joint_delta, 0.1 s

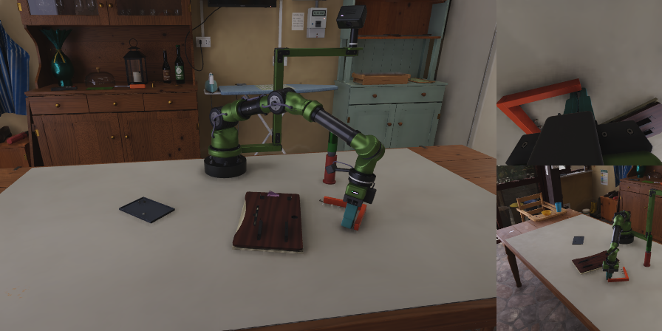R joints -34 66 4 45 -38 89 -40, 485 305 16, 0 -17 -99, 80 -59 11, 6. Camera 1257 -93 507, -92 14 -36, 15 99 0

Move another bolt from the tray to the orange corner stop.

R500501500500500499501515
